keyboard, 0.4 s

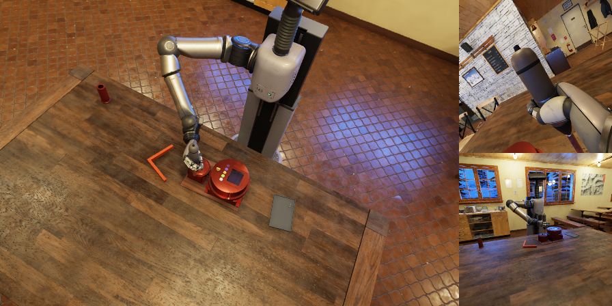R -8 963 520, 70 13 -70, -71 -1 -70, 0, tips 13 40 101, 17 46 104, 3 42 102, -10 39 99. Base. Camera 1168, 9 85 52, 100 -10 0

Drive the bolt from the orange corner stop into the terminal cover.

> a1 s1 e1
